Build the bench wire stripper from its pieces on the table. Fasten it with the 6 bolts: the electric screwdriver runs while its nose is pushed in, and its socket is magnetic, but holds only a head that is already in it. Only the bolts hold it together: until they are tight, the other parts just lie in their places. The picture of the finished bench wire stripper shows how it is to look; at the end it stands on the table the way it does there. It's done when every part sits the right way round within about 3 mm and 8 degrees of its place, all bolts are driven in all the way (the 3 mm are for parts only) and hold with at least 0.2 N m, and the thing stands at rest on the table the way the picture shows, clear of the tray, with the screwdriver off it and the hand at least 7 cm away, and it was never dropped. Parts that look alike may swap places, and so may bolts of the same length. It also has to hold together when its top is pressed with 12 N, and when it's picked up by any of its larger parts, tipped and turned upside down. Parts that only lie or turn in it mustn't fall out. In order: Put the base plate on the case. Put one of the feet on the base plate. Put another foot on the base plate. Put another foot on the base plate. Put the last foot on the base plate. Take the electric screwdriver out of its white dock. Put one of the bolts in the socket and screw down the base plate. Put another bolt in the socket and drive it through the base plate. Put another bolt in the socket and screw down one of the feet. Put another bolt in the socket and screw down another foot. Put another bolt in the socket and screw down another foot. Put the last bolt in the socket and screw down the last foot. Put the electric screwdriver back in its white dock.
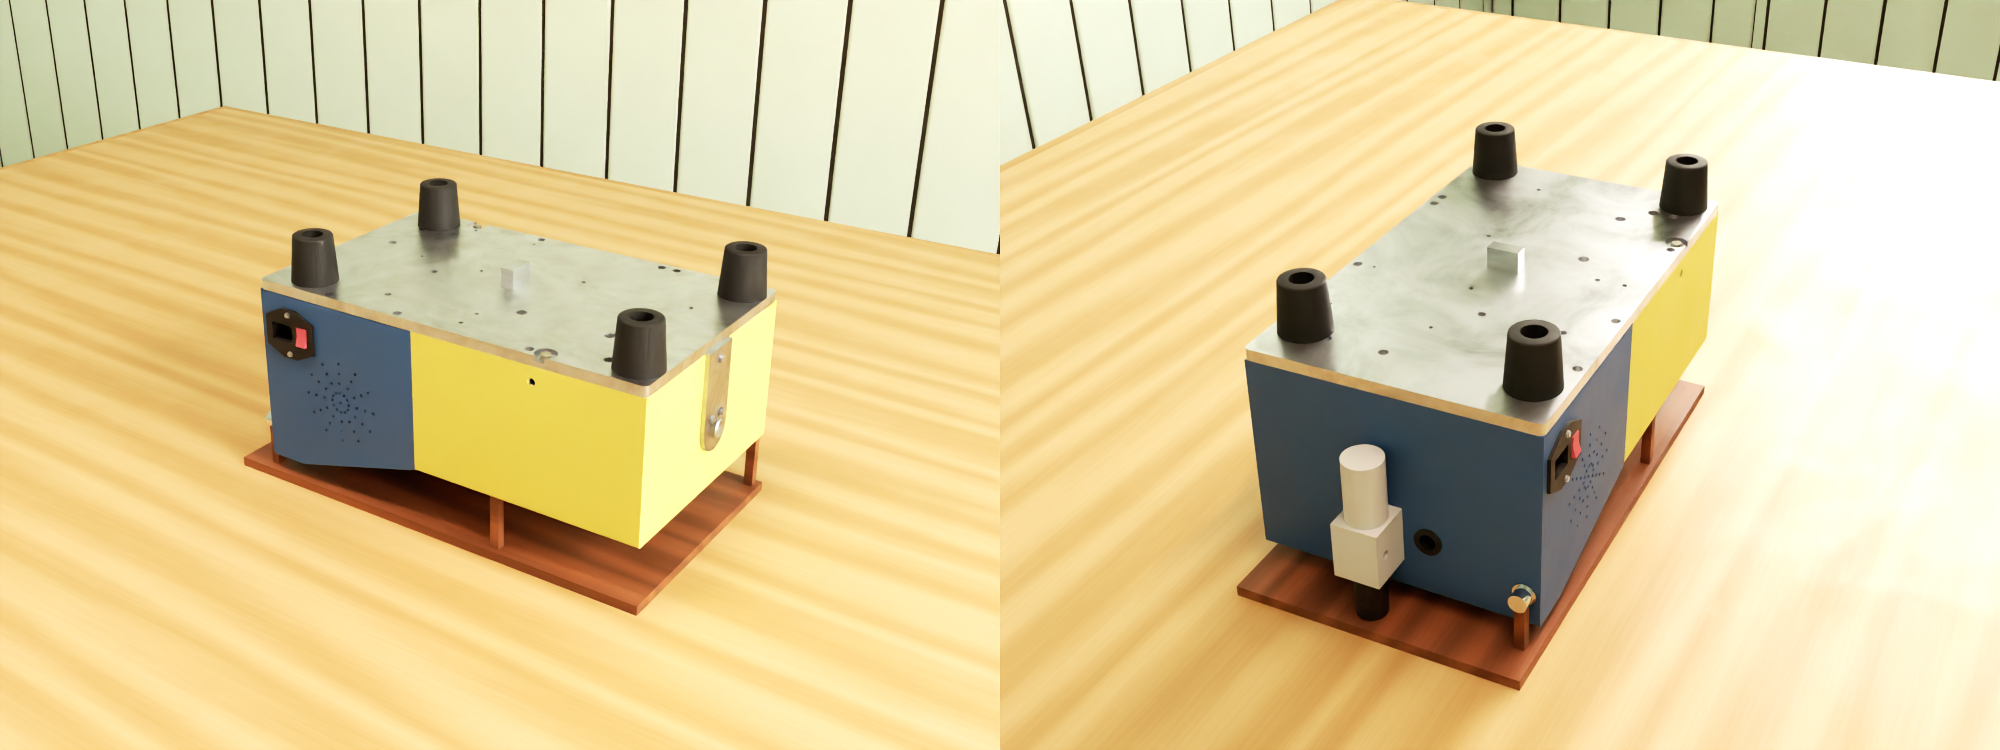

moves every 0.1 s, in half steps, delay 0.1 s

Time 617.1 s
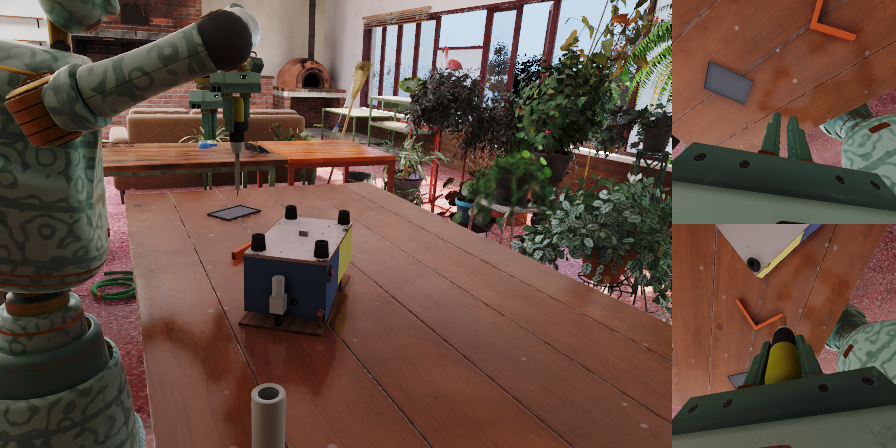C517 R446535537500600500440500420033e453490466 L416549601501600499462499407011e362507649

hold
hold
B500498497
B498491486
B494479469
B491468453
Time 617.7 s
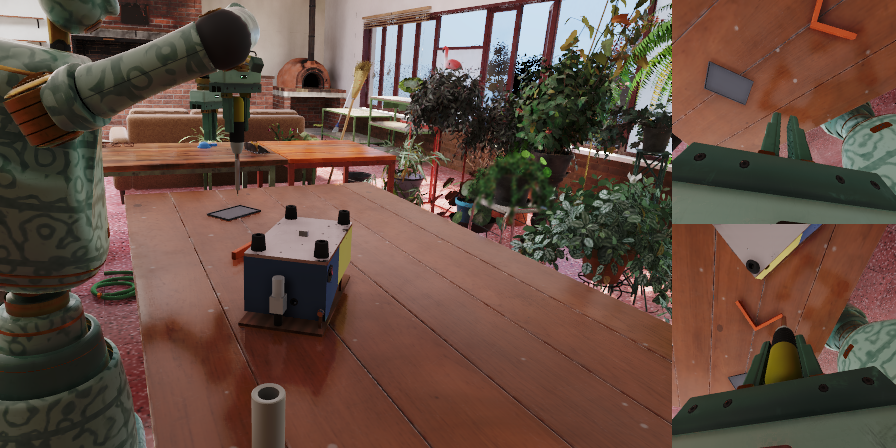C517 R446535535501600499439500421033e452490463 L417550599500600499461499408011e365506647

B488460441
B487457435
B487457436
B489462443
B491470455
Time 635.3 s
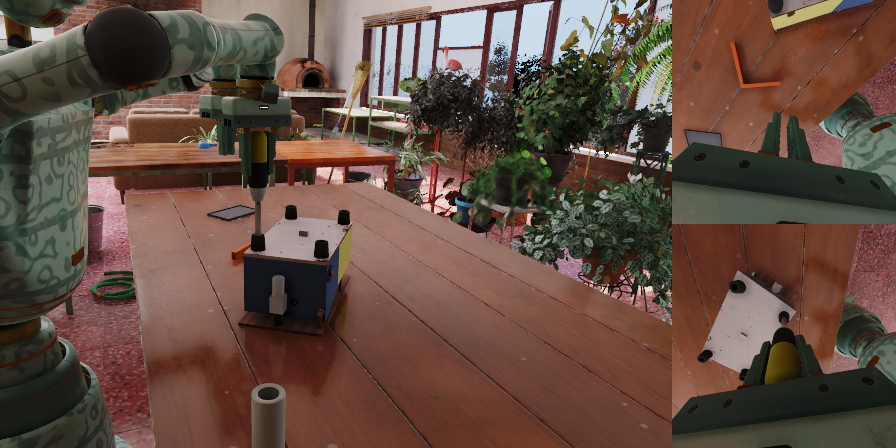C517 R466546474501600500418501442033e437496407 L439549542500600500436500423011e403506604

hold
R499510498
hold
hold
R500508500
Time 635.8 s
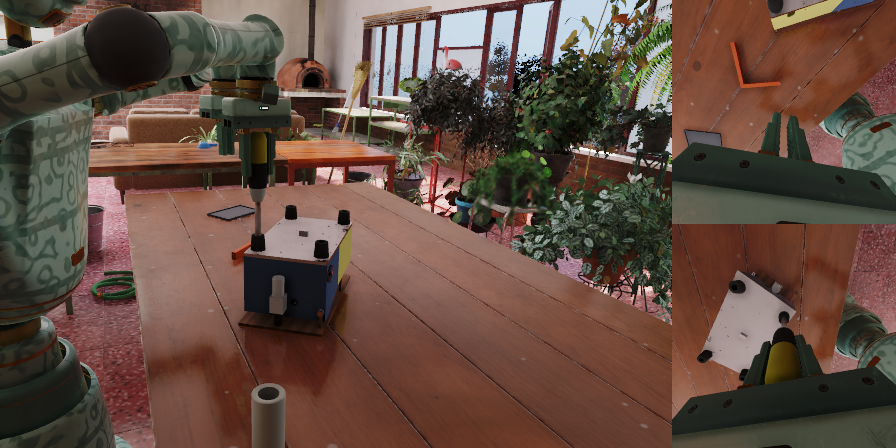C517 R466546473501600500418501442033e437497407 L439549542500600500436500423011e403506604

hold
hold
R499508498
R499510498
hold
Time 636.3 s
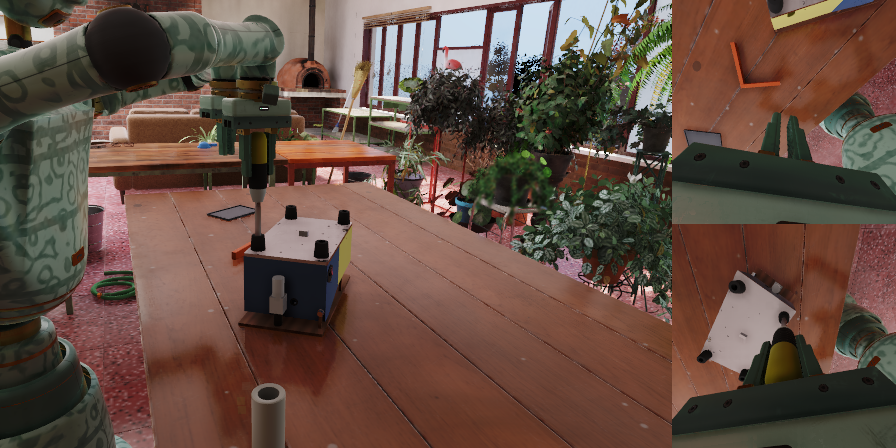C517 R466546474501600500418501442033e437497407 L439549542500600500436500423011e403506604

R500508500
hold
hold
R499510498
hold
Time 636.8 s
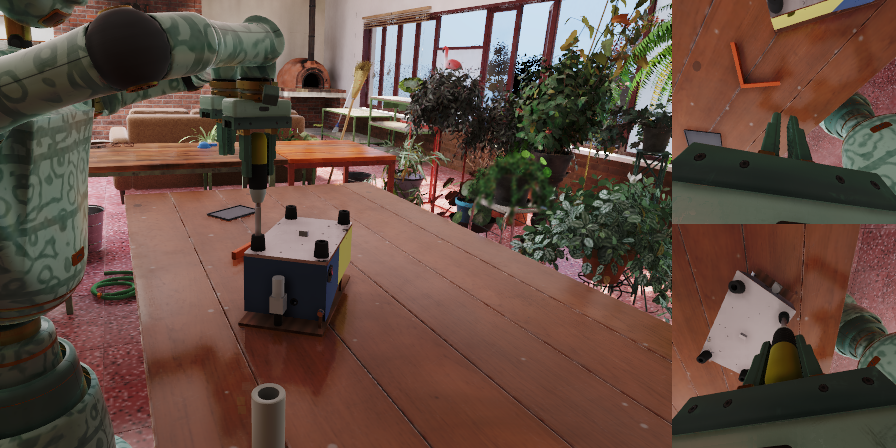C517 R466546474501600500418500442033e437497407 L439549542500600500436500423011e403506604

hold
R500508500
hold
hold
R499510498
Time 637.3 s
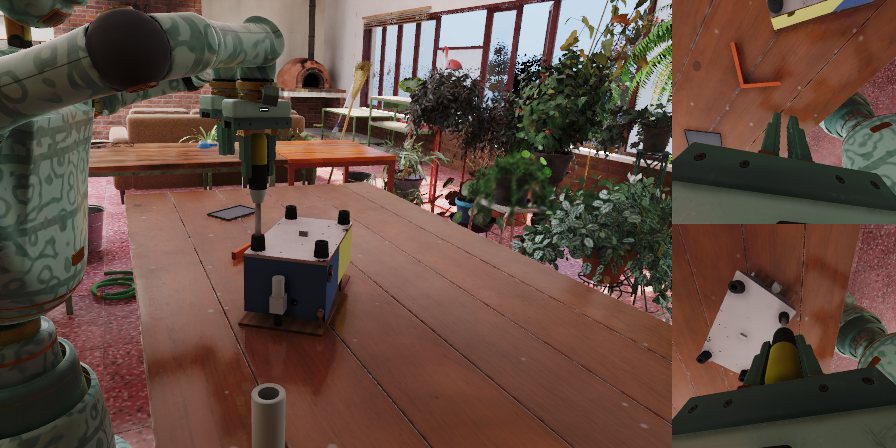C517 R466547474501600500418500442033e437497407 L439549542500600500436500423011e403506604

hold
hold
hold
hold
hold
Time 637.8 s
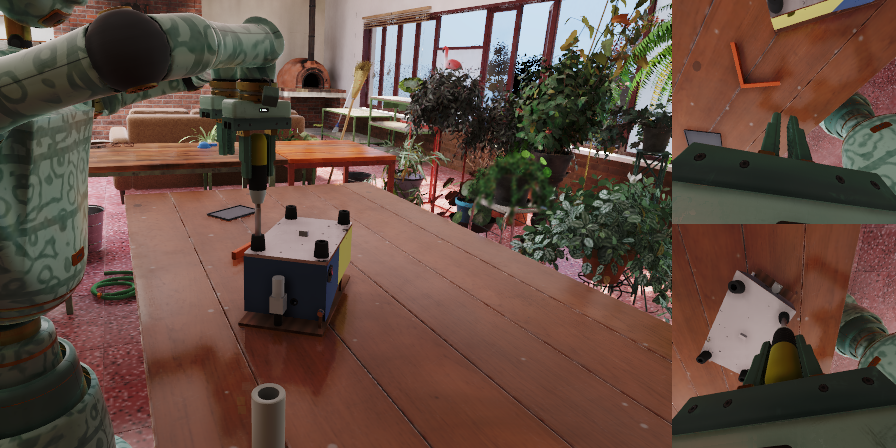C517 R466547474501600500418501442033e437497407 L439549542500600500436500423011e403506604

hold
R500510500
hold
hold
hold
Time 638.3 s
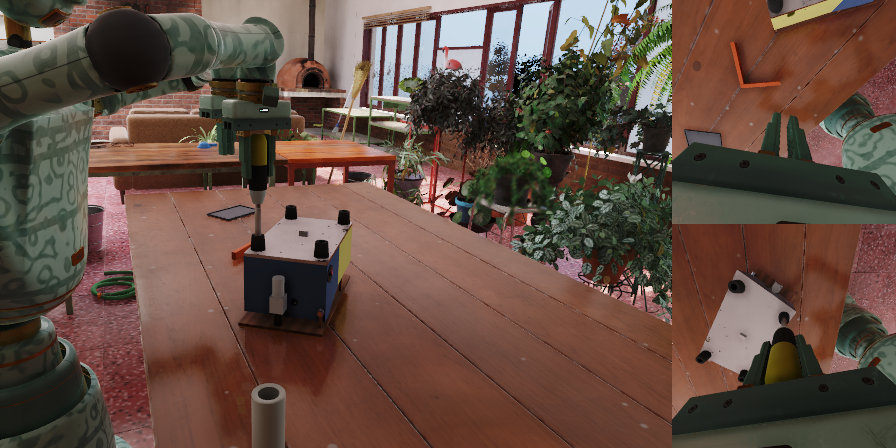C517 R466547474501600500418501442033e437497407 L439549542500600500436500423011e403506604

hold
hold
hold
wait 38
R499508498
R499502498
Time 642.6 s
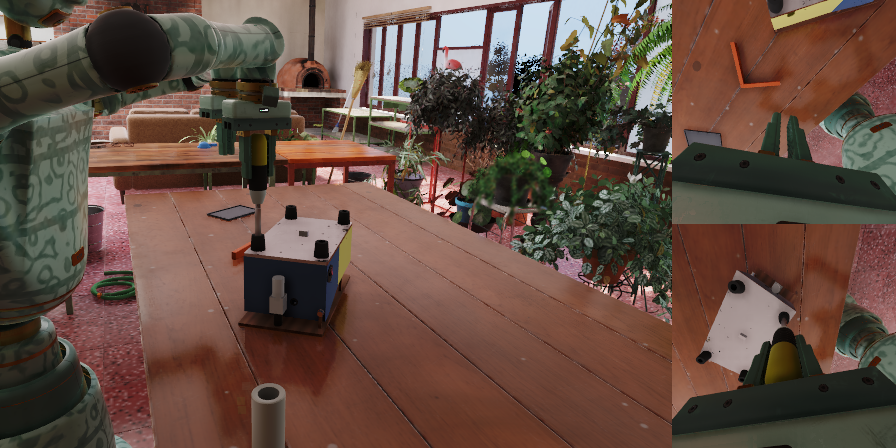C517 R466547474501600500418500442033e437497407 L439549542500600500436500423011e403506604

R500494500
R500484500
R498476501
R497460499
R499456494500498500500
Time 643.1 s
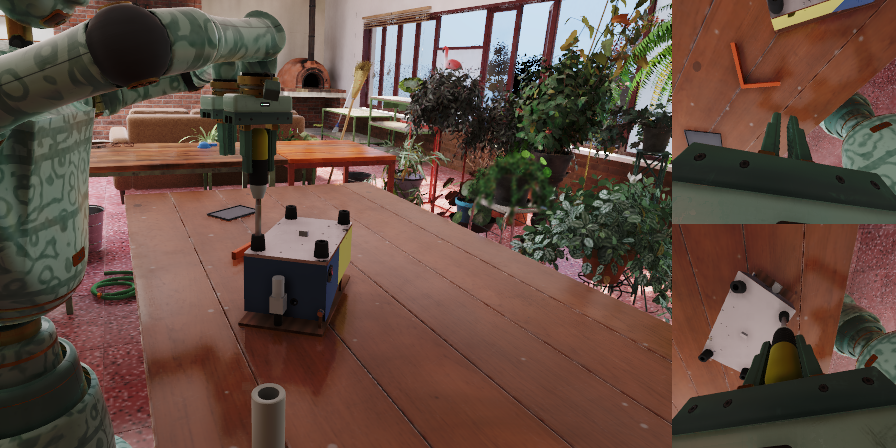C517 R466543474500600500418500442033e437496408 L439549542500600500436500423011e403506604

R502464483500494500500
R505476466500490500500
R509486444500484500500
R511494425500476500500
R512502410500472500500
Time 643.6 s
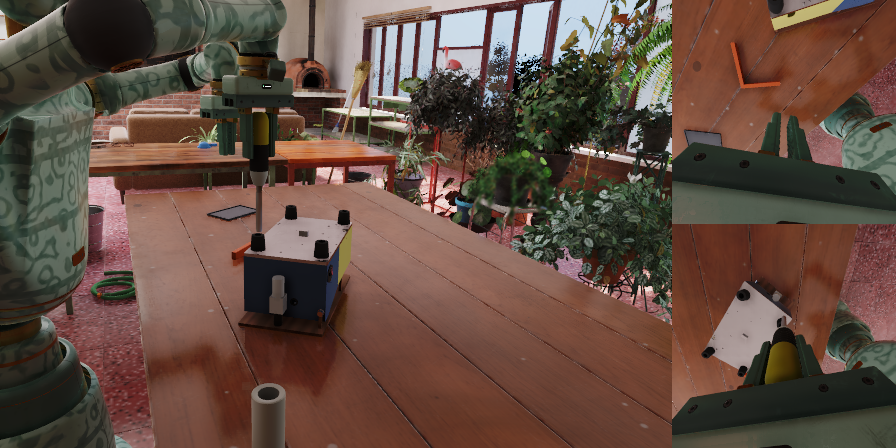C517 R468537462501600500426500433033e433491400 L439549542500600500436500423011e403506604

R516506404500470500500
R516506401500470500500
R514506401500470500500
R514506401498470501500
R516506401498470501500
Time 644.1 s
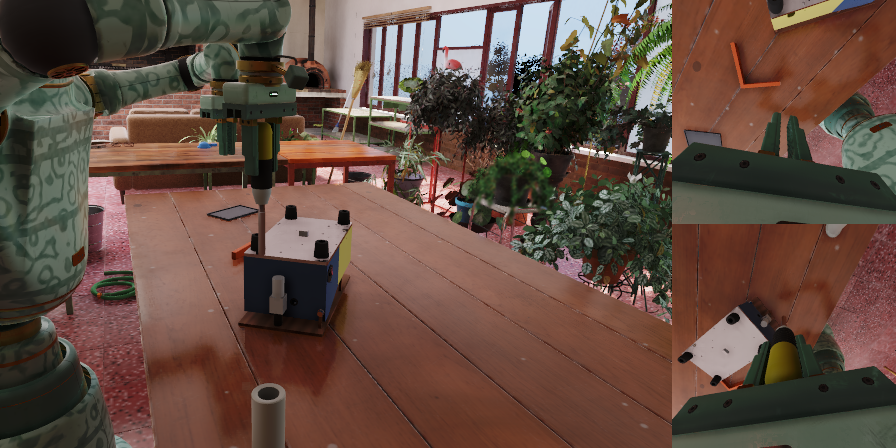C517 R472539439501600501445501417033e426493385 L439549542500600500436500423011e403506604

R516504401500470500500
R515504402500470500500
R515504402500472500500
R516506404499472498500
R517506403499470498500
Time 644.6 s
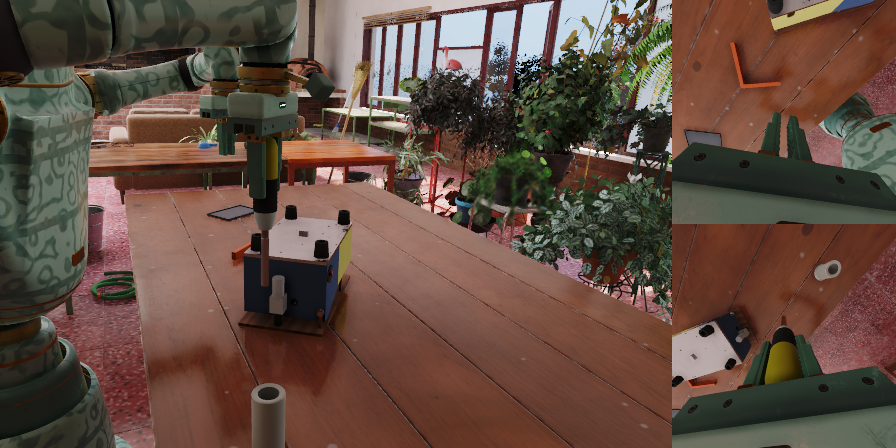C517 R477541414500600501469501405033e418495373 L439549542500600500436500423011e403506604

R516506401498470501500
R516506401498470501500
R516508404499470498500
R516508409499472498500
R513510421500476500500
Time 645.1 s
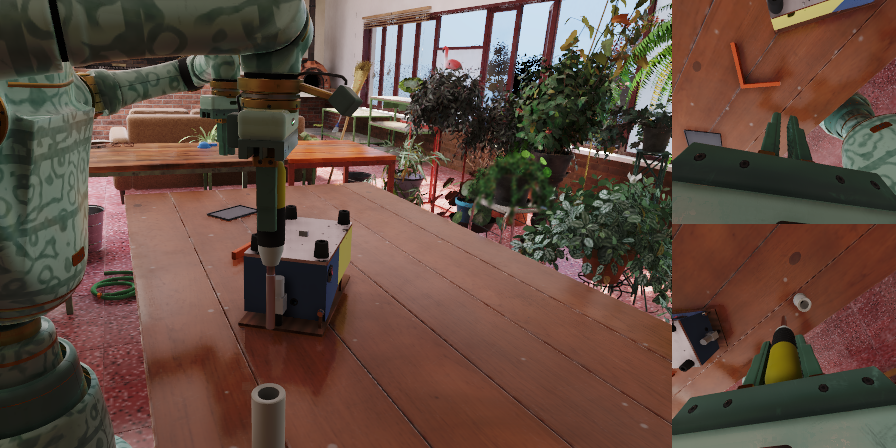C517 R481544388501600501496501400033e412497367 L439549542500600500436500423011e403506604

R512514440500480500500
R507514461499486498500
R502512478
R500508491
hold
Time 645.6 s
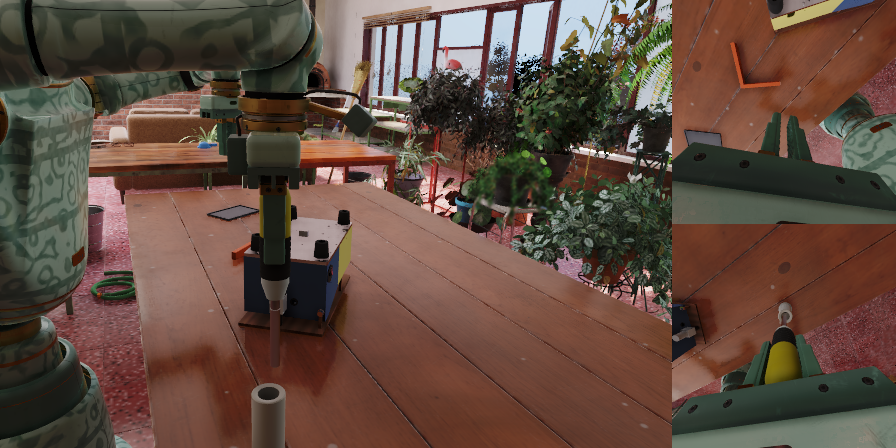C517 R484548376501600501509501400033e411500365 L439549542500600500436500423011e403506604

hold
R499496503500498500500
hold
hold
hold
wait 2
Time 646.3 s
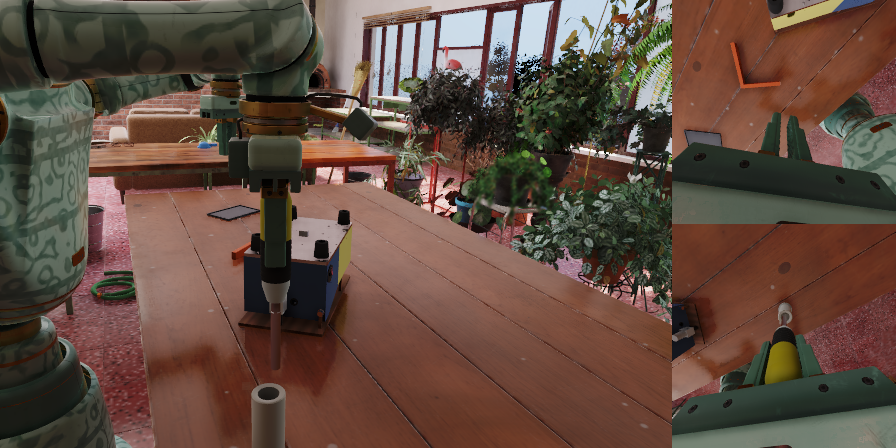C517 R484548376501600501509501400033e412500365 L439549542500600500436500423011e403506604

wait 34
R497498499
R496502500
R495510498
R493520499
R492532497
R493542499
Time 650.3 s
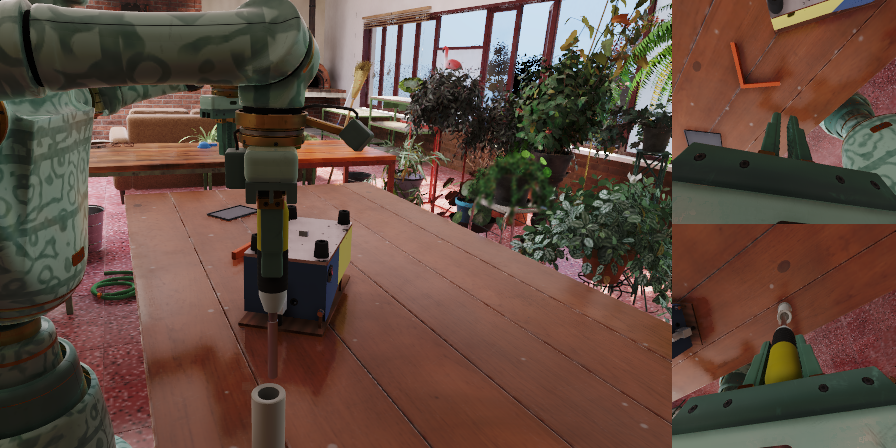C517 R483552376501600501509501400033e411501364 L439549542500600500436500423011e403506604

R495548498
R496550500
R497550499
R498552501e502514499
R496550502 Le500500500
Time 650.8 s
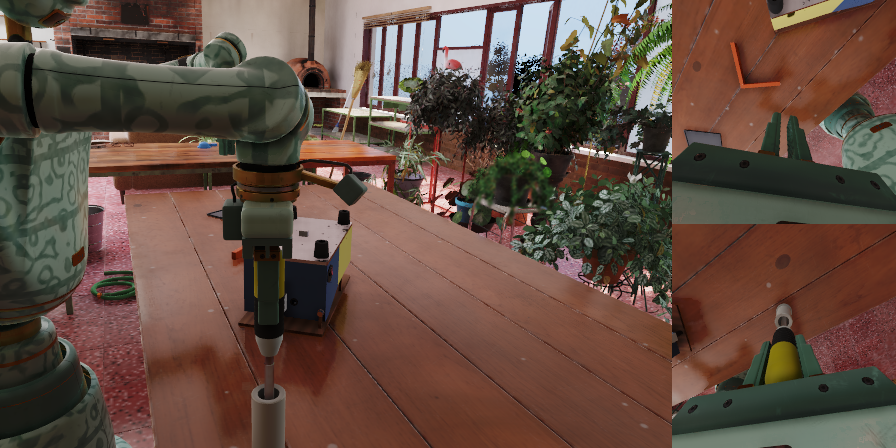C517 R482565376501600501509501400033e410507362 L439549542500600500436500423011e403506604

R496544502e502514499
R497542499
R503522501
R497518499
hold
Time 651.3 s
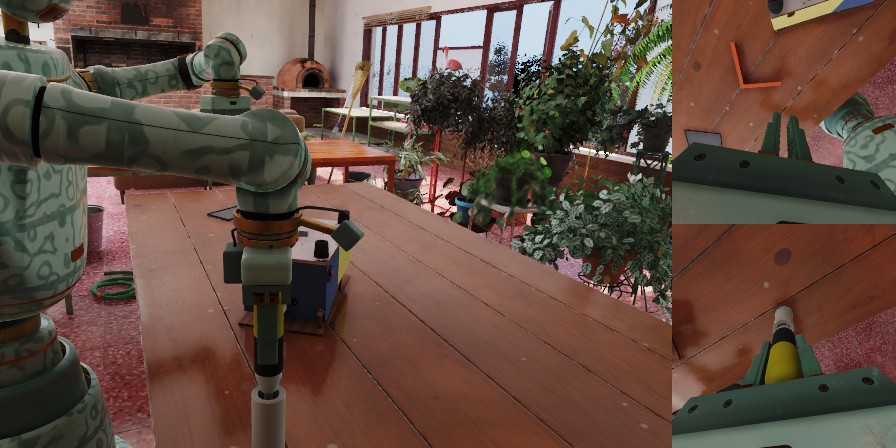C517 R482576376501600501509501400033e411511362 L439549542500600500436500423011e403505604

hold
R498496501
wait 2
R498498501
R498500501
R498504501
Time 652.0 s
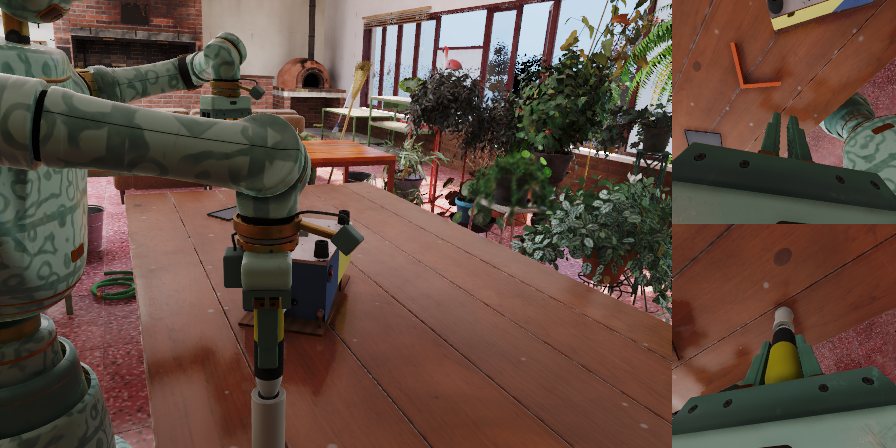C517 R482577376501600501509501400033e411511362 L439549542500600500436500423011e403505604

R498506501
R497508499
R499508498
R500506500
R498496501
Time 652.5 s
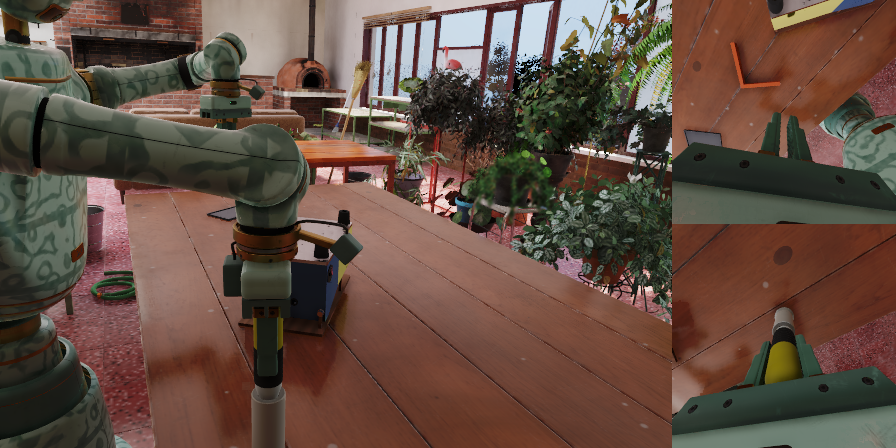C517 R482580376501600502509502400033e411512362 L439549542500600500436500423011e403505604

hold
hold
hold
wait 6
R499496498500500500525
R499498498
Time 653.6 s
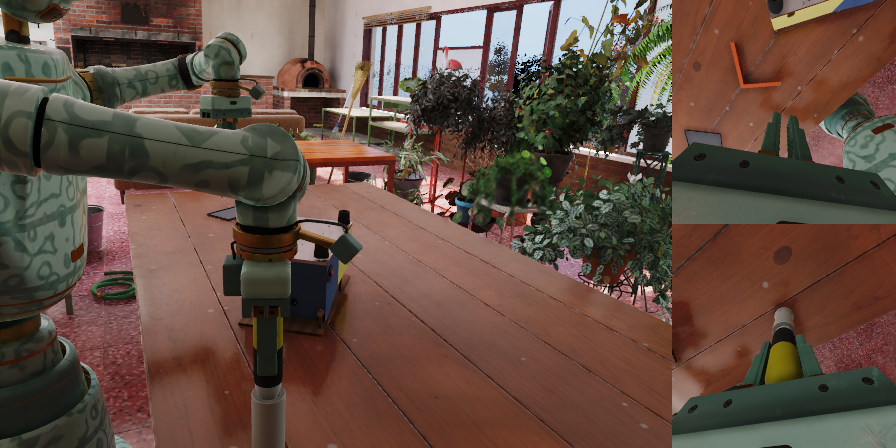C517 R482579376501600501509501400033e411512362 L439549542500600500436500423011e403505604

hold
hold
hold
R498494501
R498486501
R498474501
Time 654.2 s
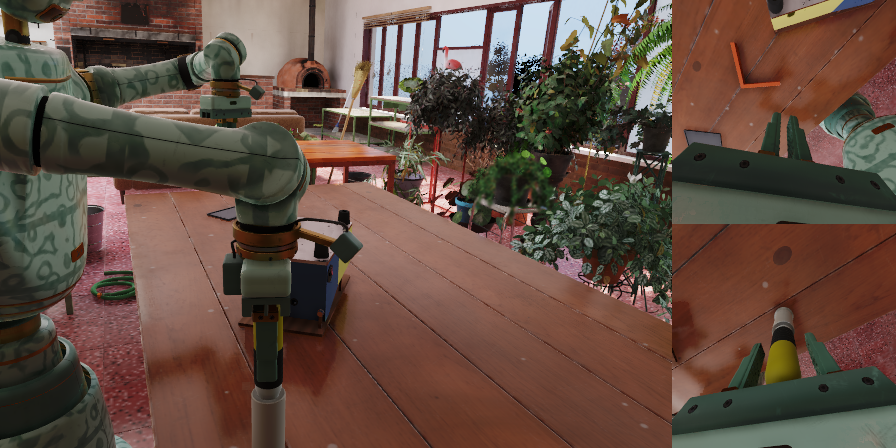C517 R482579376501600501509501400058e411512362 L439549542500600500436500423011e403505604

R500460500
R500446500
R500436500
R500432500
R497430499
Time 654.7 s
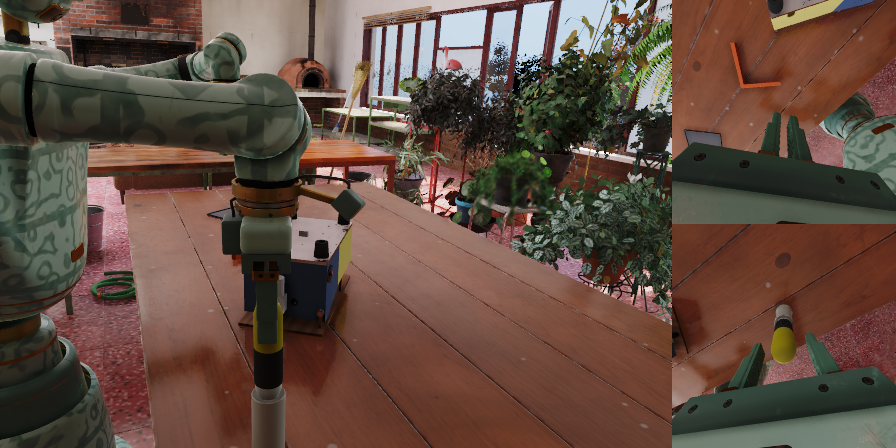C517 R482566376501600501509501400058e410508362 L439549542500600500436500423011e403505604

R497430499
R497430499
R498432501
R498438501
R500450500
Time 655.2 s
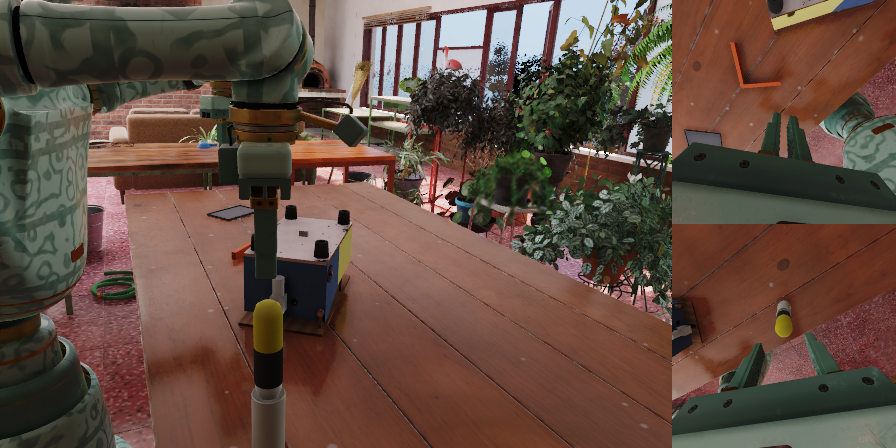C517 R482548376501600501509501400058e410501363 L439549542500600500436500423011e403505604

R500464500
R500480500
R498492501
hold
hold
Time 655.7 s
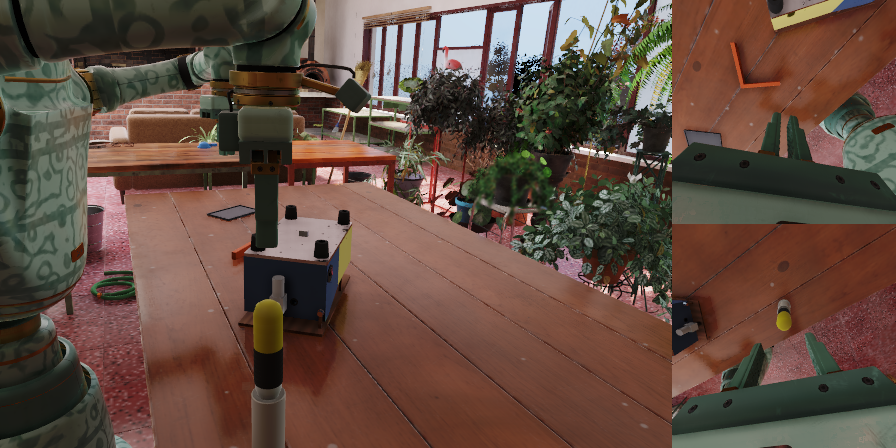C517 R482542376501600501509501400058e410497365 L439549542500600500436500423011e403505604

hold
hold
hold
hold
hold
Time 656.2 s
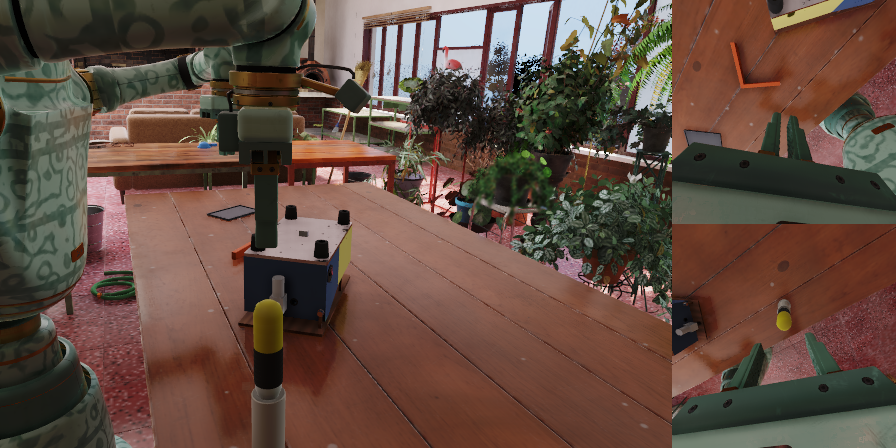C517 R482542376501600501509501400058e410497365 L439549542500600500436500423011e403505604

hold
hold
hold
hold
hold
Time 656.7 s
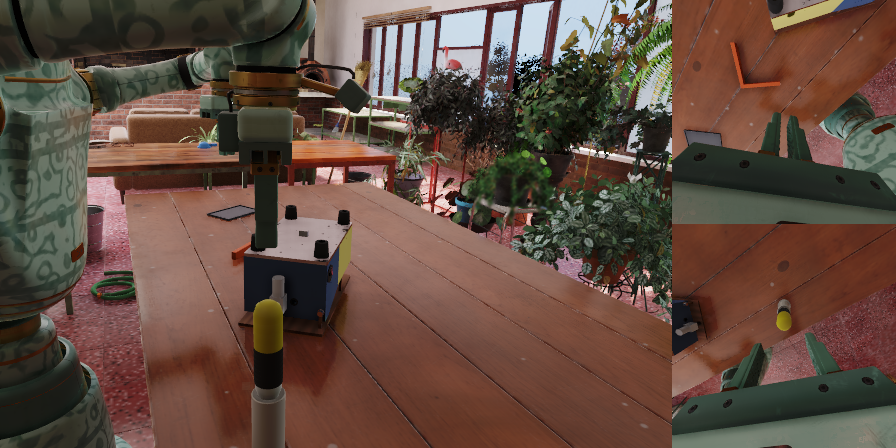C517 R482542376501600501509501400058e410497365 L439549542500600500436500423011e403505604

done
